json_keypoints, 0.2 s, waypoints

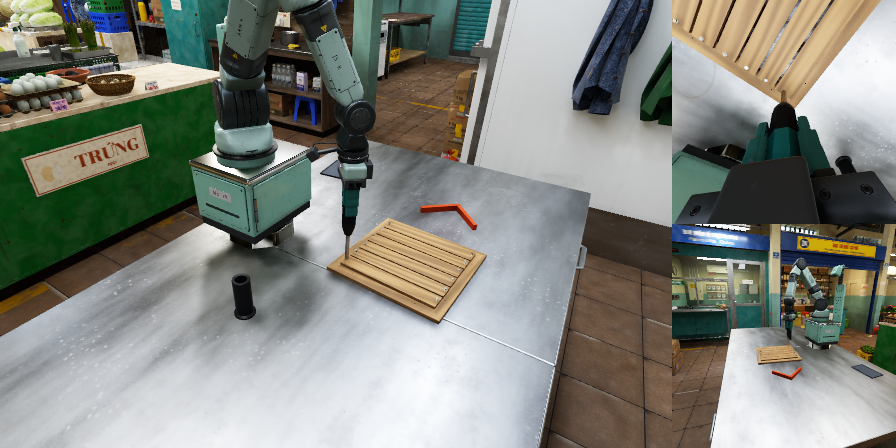R 303 -8 181, -1 0 -100, 66 -75 -1, 32. Camera 711 -725 649, -45 72 -53, 84 54 2
{"arm": {"points": [303.4, -8.8, 301.5, 285.6, 11.2, 181.6, 319.9, -27.9, 181.3]}}

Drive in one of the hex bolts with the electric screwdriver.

{"arm": {"points": [302.8, -9.0, 298.6, 288.6, 6.6, 178.6, 316.2, -25.0, 178.6]}}
